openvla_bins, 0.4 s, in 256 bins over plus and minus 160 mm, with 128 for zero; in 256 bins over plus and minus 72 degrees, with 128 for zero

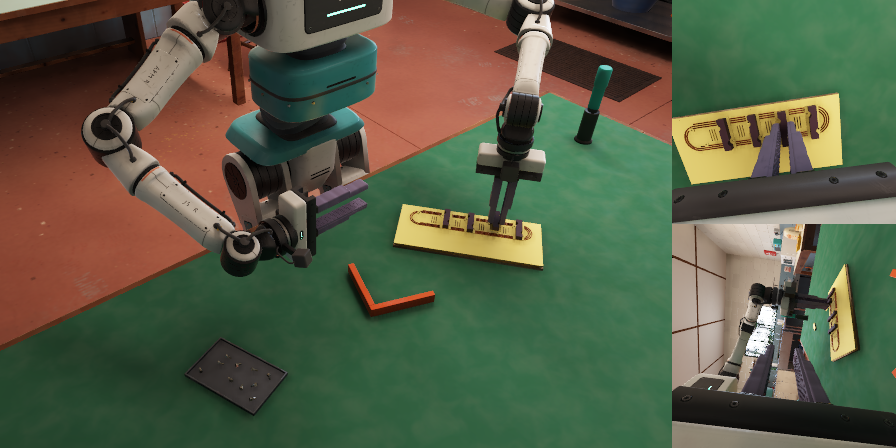R 42 -53 1119, 77 -40 50, -2 77 64, 32. L 350 -16 1308, -2 78 63, 97 16 -17, 12. Base. Camera 854, 1 -78 -63

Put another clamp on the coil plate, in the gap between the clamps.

128 128 128 128 128 128 64 128 135 133 128 128 128 1 128 128 128
